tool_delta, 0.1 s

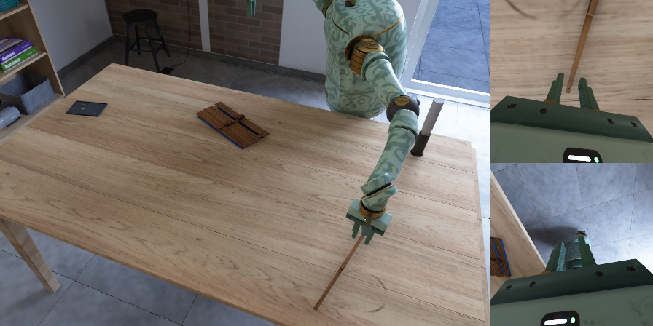R 33 681 1772, -1 100 0, 41 0 91, 27. L 352 916 664, 0 100 0, -80 0 60, 29. Base. Camera 948, 0 68 73, 100 -1 0

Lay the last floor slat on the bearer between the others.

R500500500500500500500 L500500505
